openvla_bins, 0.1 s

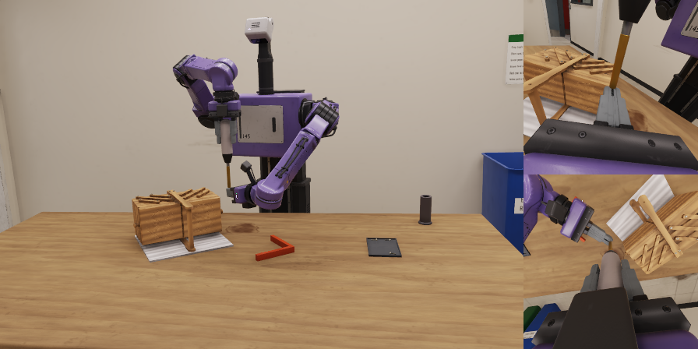R -113 -111 1535, 4 98 21, -99 1 15, 36. L -99 57 1564, -58 0 81, 80 -16 57, 2. Base. Camera 1324, -4 -98 -21

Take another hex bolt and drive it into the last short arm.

128 127 128 128 128 128 4 128 128 128 128 128 128 0 128 128 128
